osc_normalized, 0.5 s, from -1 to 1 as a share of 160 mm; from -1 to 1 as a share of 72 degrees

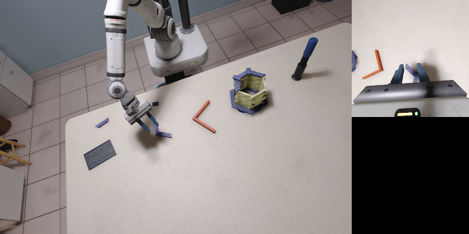R 572 -176 137, 44 34 -83, 30 -93 -22, 35. Base. Camera 1062 -42 937, -53 -2 -85, 23 96 -17

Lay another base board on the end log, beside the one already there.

[-0.389, -0.628, -0.153, 0.011, 0.169, -0.383, 0.37, 0.000, 0.000, 0.000]
